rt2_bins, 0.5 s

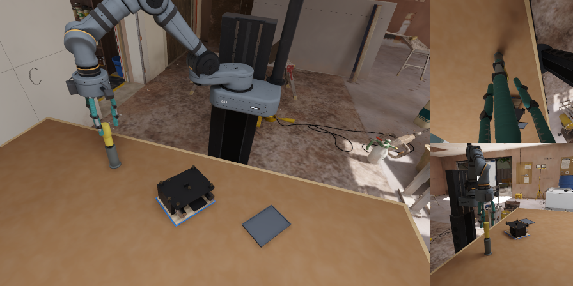R 433 -408 202, 0 -1 -100, -94 -34 1, 64. Base. Camera 998 124 704, -76 -16 -63, -26 96 8

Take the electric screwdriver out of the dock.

0 129 127 117 128 128 128 127 128 128 128
